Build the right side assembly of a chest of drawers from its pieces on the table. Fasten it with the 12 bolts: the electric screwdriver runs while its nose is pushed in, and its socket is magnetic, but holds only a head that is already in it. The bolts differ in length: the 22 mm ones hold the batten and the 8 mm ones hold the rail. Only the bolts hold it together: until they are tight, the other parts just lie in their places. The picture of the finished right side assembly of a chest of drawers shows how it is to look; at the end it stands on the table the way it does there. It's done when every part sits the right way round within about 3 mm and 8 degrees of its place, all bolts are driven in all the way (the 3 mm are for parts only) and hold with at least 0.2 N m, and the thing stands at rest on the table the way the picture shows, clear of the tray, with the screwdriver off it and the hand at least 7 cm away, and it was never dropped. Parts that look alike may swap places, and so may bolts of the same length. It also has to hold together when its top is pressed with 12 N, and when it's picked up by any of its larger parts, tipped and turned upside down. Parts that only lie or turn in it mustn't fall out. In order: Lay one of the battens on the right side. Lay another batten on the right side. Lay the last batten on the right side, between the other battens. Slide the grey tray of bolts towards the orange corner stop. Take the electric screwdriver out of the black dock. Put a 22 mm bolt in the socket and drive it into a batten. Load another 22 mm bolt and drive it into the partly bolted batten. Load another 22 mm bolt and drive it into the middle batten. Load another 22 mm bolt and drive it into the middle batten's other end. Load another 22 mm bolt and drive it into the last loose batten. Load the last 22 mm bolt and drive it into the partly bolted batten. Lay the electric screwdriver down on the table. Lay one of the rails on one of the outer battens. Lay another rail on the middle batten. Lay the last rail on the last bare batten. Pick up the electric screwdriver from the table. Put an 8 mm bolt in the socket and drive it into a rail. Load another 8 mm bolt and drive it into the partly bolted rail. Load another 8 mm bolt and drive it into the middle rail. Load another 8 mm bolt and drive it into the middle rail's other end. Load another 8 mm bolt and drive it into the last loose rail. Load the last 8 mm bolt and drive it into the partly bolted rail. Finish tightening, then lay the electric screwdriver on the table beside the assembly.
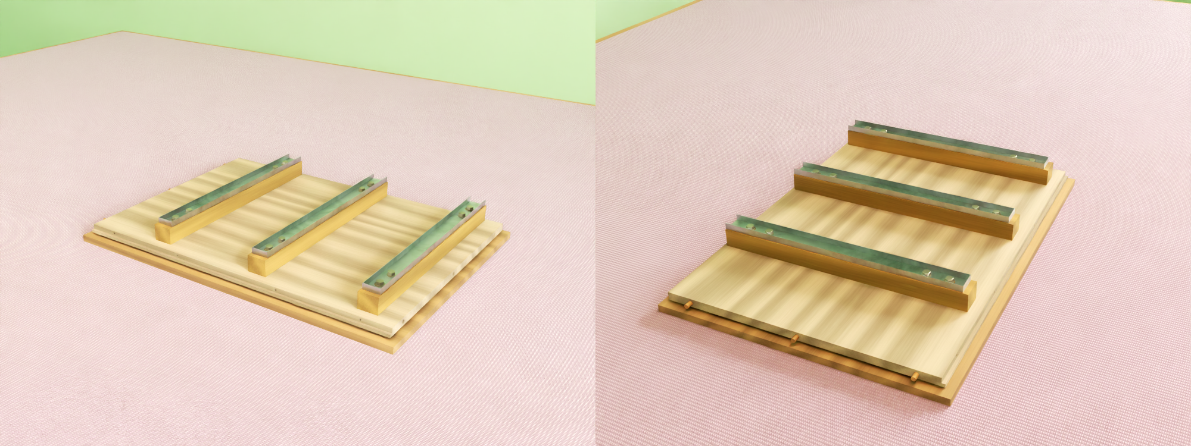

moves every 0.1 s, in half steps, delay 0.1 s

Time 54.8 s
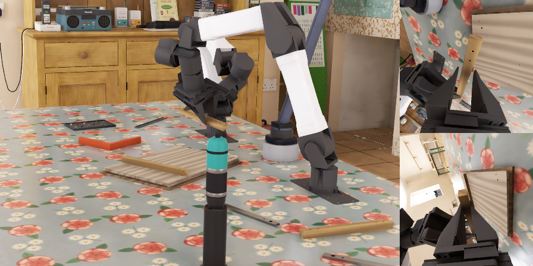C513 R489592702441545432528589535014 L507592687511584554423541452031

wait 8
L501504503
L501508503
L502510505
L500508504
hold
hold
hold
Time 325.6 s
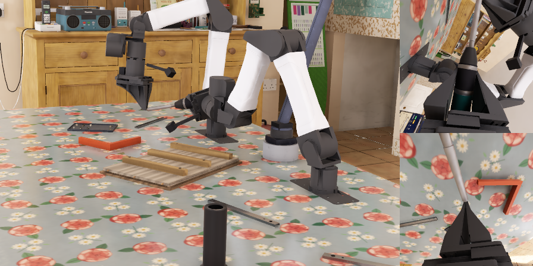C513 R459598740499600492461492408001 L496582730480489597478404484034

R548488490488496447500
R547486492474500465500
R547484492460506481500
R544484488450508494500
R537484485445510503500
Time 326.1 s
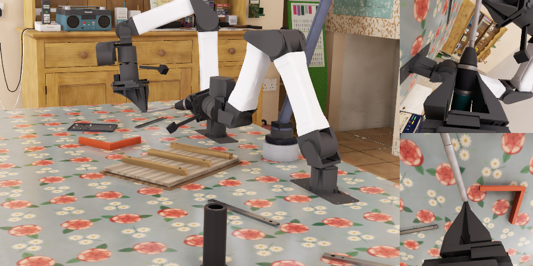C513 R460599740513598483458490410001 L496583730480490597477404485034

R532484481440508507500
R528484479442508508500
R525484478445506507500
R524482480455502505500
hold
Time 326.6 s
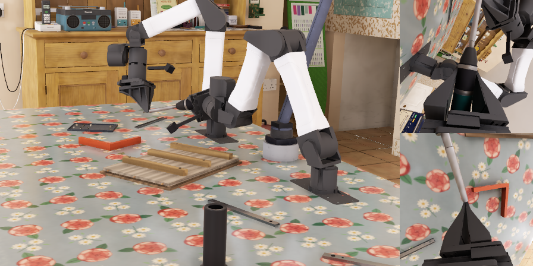C513 R461599740500590456453461421001 L497583730481490598476404485034

hold
hold
hold
hold
hold
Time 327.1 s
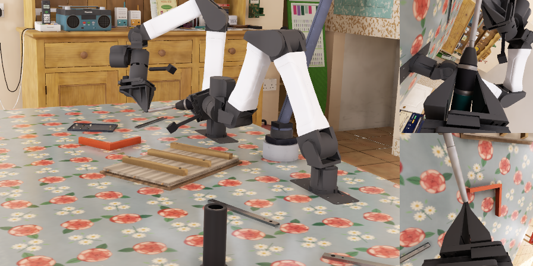C513 R460599740496586450456453423001 L496582730480490597476404485034

R528486486
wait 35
R522490490493500491500 L483472488507490509500
R503496497498500499500 L496466494509496510500
R494500499500500504525 L503464497510500513500
R491500501
R491500501500500504500 L503464497
R494500499500500504500
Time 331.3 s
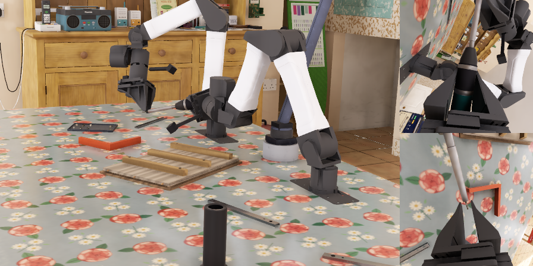C513 R460599740496586449457453423026 L496582730480490597476404485034

R497496501 L500464496
R501492503500500500500 L496464494
R507488505501500498500 L494466493
R508484508502500496500 L496466494510498513500
R510482507502500494503 L496464494511498511500
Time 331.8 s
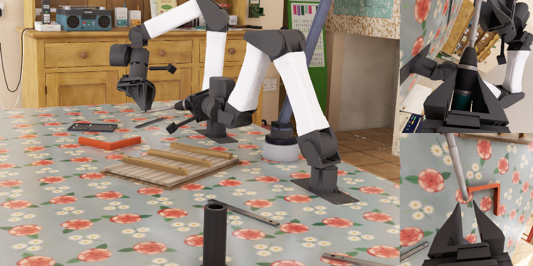C513 R459598740495586450457453423026 L496583730480490597476404485034

R512484503505500493500 L492458492509496508500
R510486498505500493494 L478454486509492504500
R507490490509502495500 L454450476509484495500
R502498481509504493500 L430448461508476486500
R501506472511508494500 L409448444507470479500
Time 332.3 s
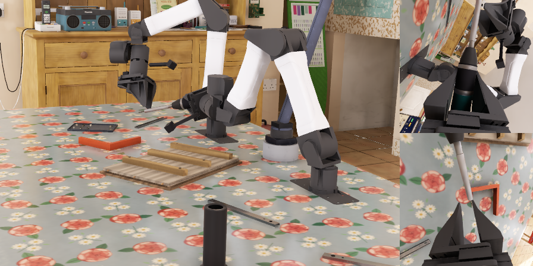C513 R460596739497587451456455422023 L493581728476490597475405484034

R500514463514510493496 L399450426505464472500
R500520454515514495500 L396452417505462467500
R497526445515516495500 L401454410506460466500
R495528439516518498500 L410458405506460466500
R494528437515520500495 L419462400507460464500
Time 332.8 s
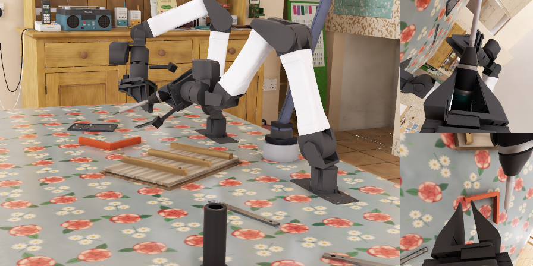C513 R463598731500590457454462420019 L474573714455495589462410476034

R494526437514522504500 L426460397507460464500
R495524439511522505500 L436458401509460463500
R495522439508524506500 L449452411512464462500
R495520439508524506496 L463448423513468460500
R496518438506524507500 L479442437516472457500
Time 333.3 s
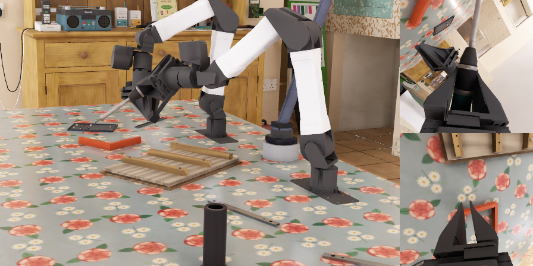C513 R465602718498593462449467421010 L461567697436505576450421464034

R497516436504524506500 L494438447518474453500
R499514436501526507500 L510440452520476452500
R501514435501526509497 L520444452521476450500
R506514435499526508505 L530446450521474450500
R508514434496526509500 L537450448521472450500
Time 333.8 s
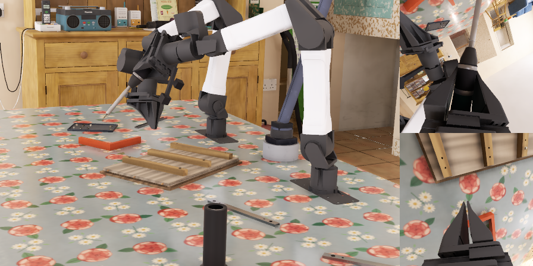C513 R468606707494593465443468424004 L460555687428516568438440449034

R510512435494526508500 L541456450523472451500
R510508437492524508495 L540476463523472451500
R508506440492524508500 L533504484524472449500
R505506448491522507500 L525524506526470450500
R504512456491520505500 L516536520527468453500
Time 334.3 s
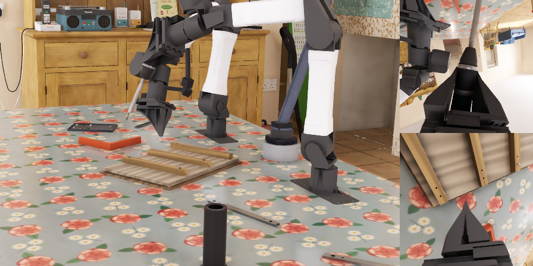C513 R474608696489592464438465430000 L467549681426531559433466434034

R500516463491518505500 L507540529527466457500
R497518471 L501534529527464462500
R494520478 L495526526526464470500
R491522485 L489518521526468480500
R489522491 L486514513522474490500
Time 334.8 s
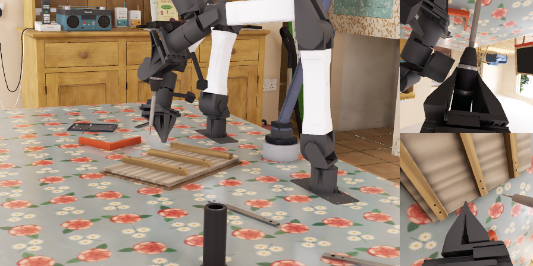C513 R476612691485591462434462435000 L469559686427545551439491421034

R490518493 L481508503518484499500
R492514494 L480502496
R492508494 L477492497
R493506495 L478482501
hold
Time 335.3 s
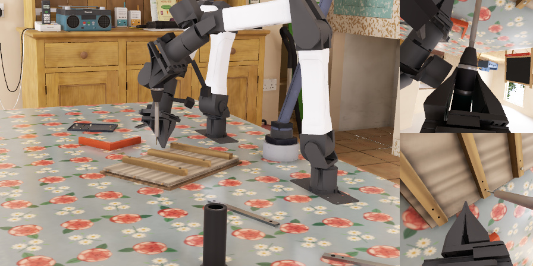C513 R476615690484591461433462437000 L469565685426549546446499416034

R495502496499504502500 L480470511
hold
hold
hold
hold
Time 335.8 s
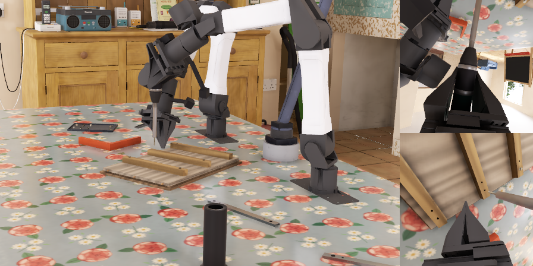C513 R475615690484591461433461437000 L468566684426548546446499416034

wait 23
L486472512
L489476511
L489480511
L490482509
L489478511
hold
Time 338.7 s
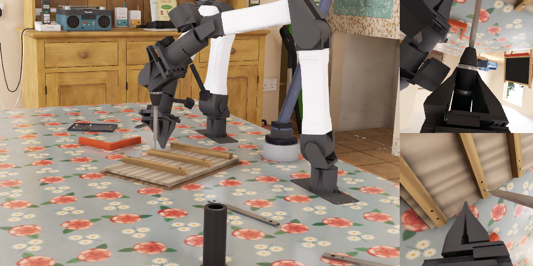C513 R475615690484591461433461437000 L469568684426549546446499416034

hold
hold
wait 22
L485468509
L484472506
hold
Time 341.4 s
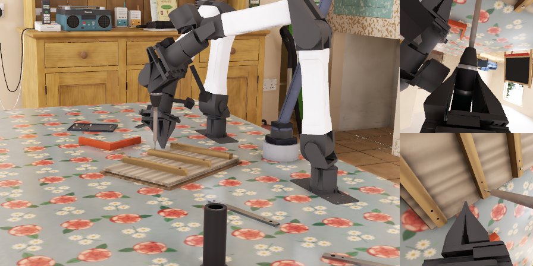C513 R475615690484591461433461437000 L469568684426549546446499416034

L485472509
L487470510510502513500
L486472512
L486474512
L486474512
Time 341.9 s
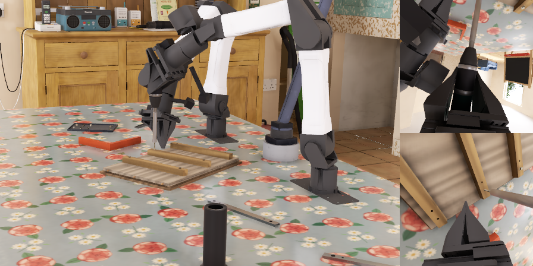C513 R475615690484591461433461437000 L468569684426548547446499416034

hold
hold
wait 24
L486470512
R496504498 L486476512
R496506500 L485482511
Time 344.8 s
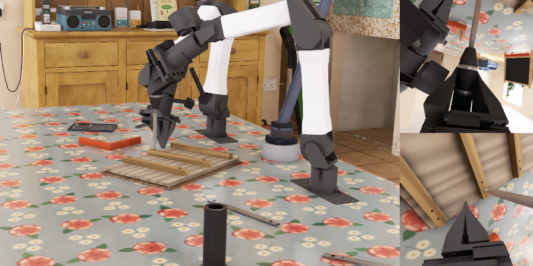C513 R476615690484591461433461437000 L468570684426548547446499416034

R496508500 L485486511
R496508500 L487490510
R498510504502502501500 L497504507505502504500
R498514510506502501500 L507518503501500498500
R500516515509502499500 L514532497497500492500
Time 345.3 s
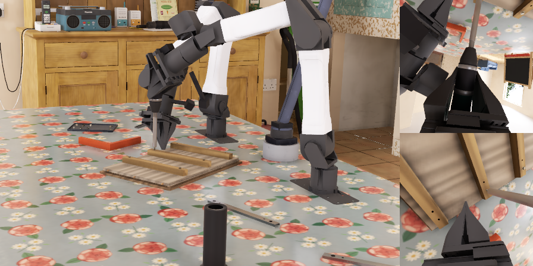C513 R476616690484591462432462437000 L468573684426548547446499416034

R501518518511502500500 L520546489493500486500
R503518519 L524554484491500481500
L528556481488500477500
L529554482
L529554484
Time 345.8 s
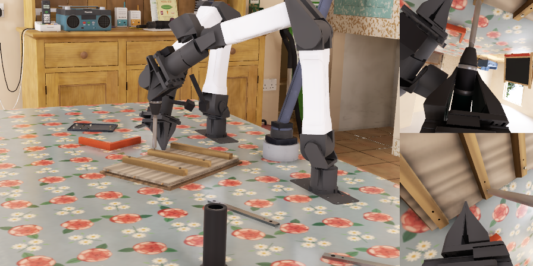C513 R476617691484591462432462437000 L469574684426548547446500416034

hold
hold
hold
hold
hold
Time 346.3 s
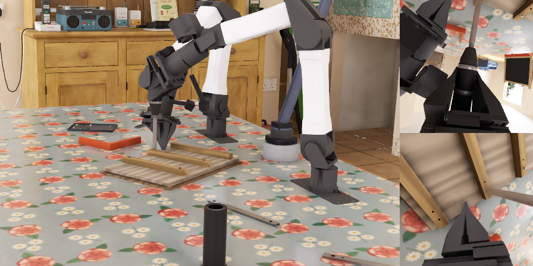C513 R476617691484591462432462437000 L469575684426549547446500416034

hold
L528552486
L528554486
hold
hold
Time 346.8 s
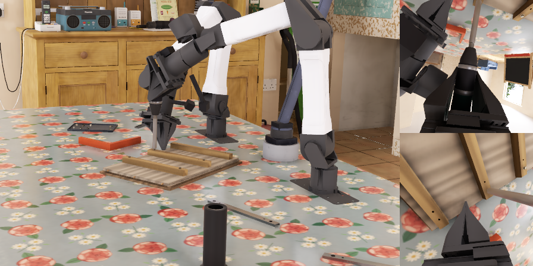C513 R476617691484591462432462437000 L469575684426549547446500416034

hold
hold
hold
hold
hold
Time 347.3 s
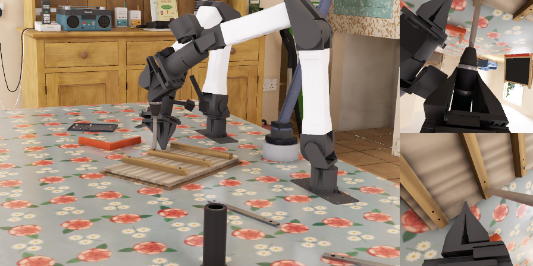C513 R476617691484591462432462437000 L469575684426549547446500416034

hold
L527552483
hold
hold
L528552486
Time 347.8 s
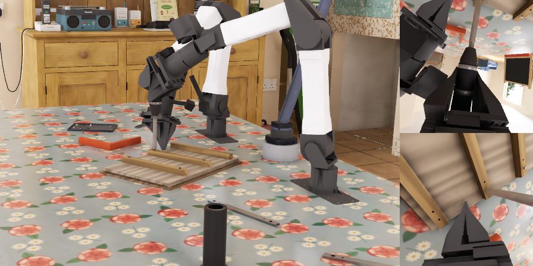C513 R476617691484591462432462437000 L469575684426549547446500416034

L528554486
hold
L526554485
hold
hold
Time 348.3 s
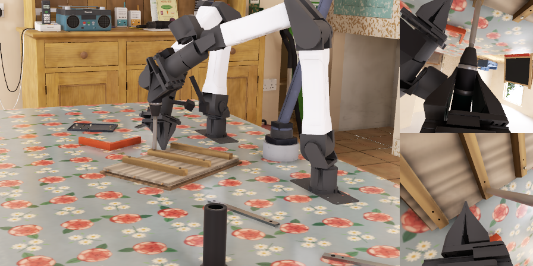C513 R476617691484591462432462437000 L469576684426549547446500416034

L528552486
hold
hold
L527554483
hold
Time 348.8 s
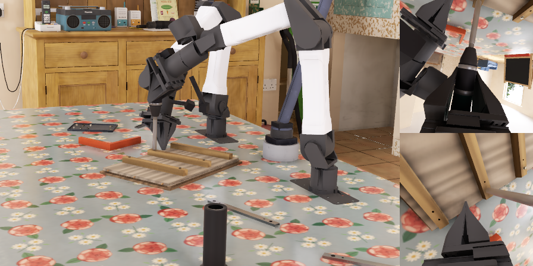C513 R476617691484591462432462437000 L469576684426549547446500416034

hold
hold
hold
hold
L528552486
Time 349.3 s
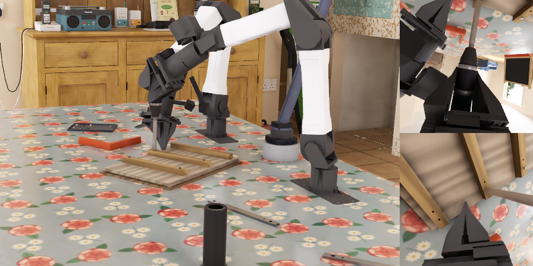C513 R476617691484591462432462437000 L469576684426549547446500416034

hold
hold
hold
hold
hold
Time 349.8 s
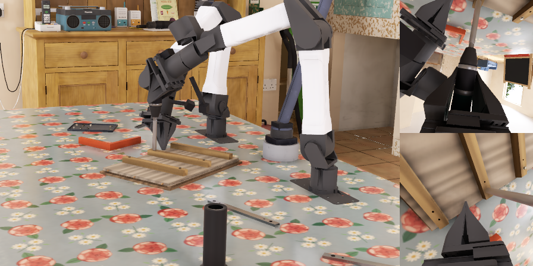C513 R476617691484591462432462437000 L469576684426549547447500415034

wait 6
L526548485
R501514518 L520536489491502485500
L514518493493502491500
L504494500500504500500
R503514519 L493470506504504510500
L487454510508504517500
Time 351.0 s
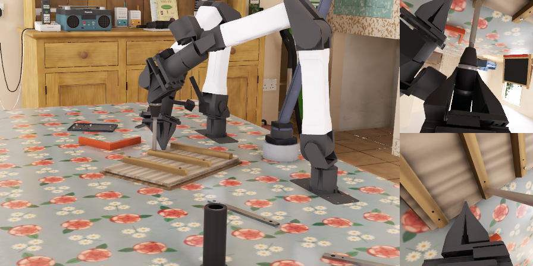C513 R476617691484591462432462437000 L469576684426548546447500415034

L484442513511504520500
L484440513
L486438512
L492438509509502515500
L497442507506502511500
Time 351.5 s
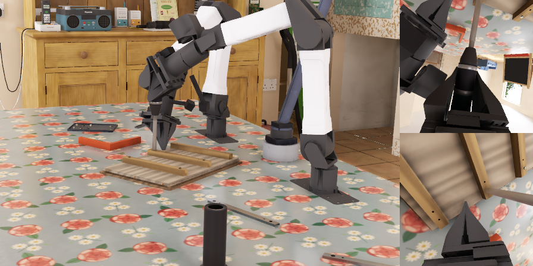C513 R476617691484591462432462437000 L468573684425546547447500415034

L498456504503502508500
hold
hold
hold
hold
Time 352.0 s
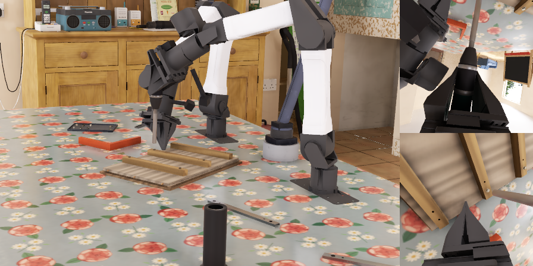C513 R476617691484591462432462437000 L469570684425546547447500415034

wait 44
R501514518
R499506508504502500500
R496500498500500500500 L491472507
R497494497 L486466507506502511500
R498486499 L481460509505504515500
R492476503502502501500 L466444509505508524500
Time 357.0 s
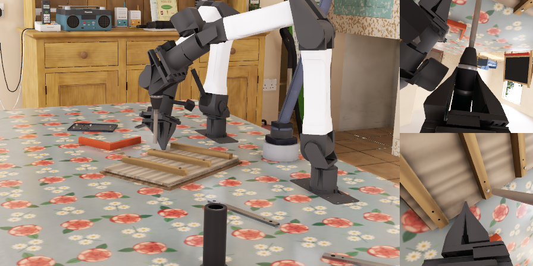C513 R475617690484591462432462437000 L469569683425546547447500415034

R487468510504504502500 L452434510505514535500
R472470521509508499500 L435432505500520546500
R456476531512514497500 L421432501497524558500
R439486546515520495500 L416432497494528565500
R428496556518524493514 L417430495492528570500
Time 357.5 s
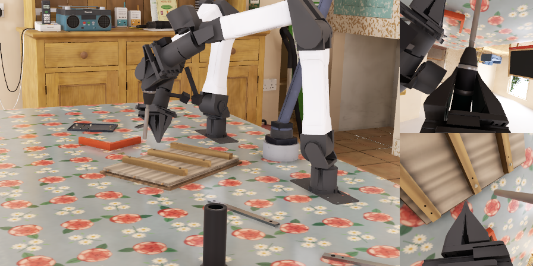C513 R471611691481591462430460440000 L463566682423540550443493418034

R421504569521526492506 L423430491488528573500
R414508579521526492500 L430426492488526575500
R418510587519526491500 L440428498485528576500
R421510593517526490500 L450436511483528575500
R430510594517524490500 L467450536481532575500
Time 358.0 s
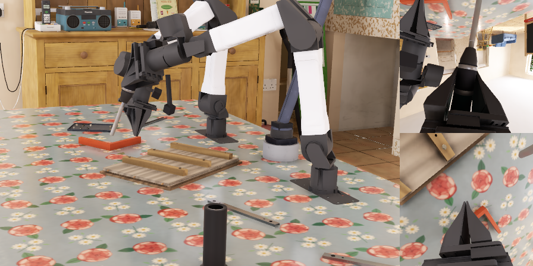C513 R454610702478594474419468452002 L452564678422523558438470428034

R433508596515524489505 L484466563482534573500
R441508597516522487500 L499476578483536571500
R447506599514524487500 L512480585483536571500
R453504600514522487500 L521480583484534574500
R459504602513524486500 L531478581486534574500
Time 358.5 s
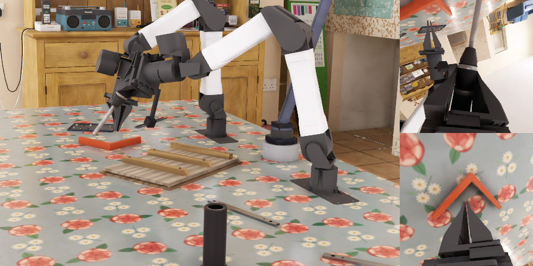C513 R439610719479597485409475466004 L450570687429511570437446445034

R465506603512522483500 L545472582489534576500
R469508604512524483504 L562464589492534575500
R476508607510522482500 L578452598497536575500
R479506611510522482500 L591442602499538574500
R485506613508522482500 L601438600502538572500
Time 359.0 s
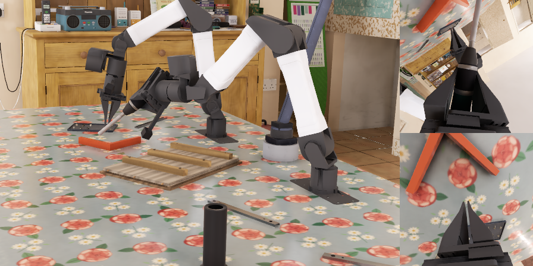C513 R429611738484599493403483482006 L460578702444503583444425464034

R492506612507522483500 L610440594504538571500
R499506610505522483500 L616446591507538570500
R504508608505522483503 L620450586510536569500
R508508608503520482500 L626448577512534568500
R512508605503520482500 L624444566515532567500
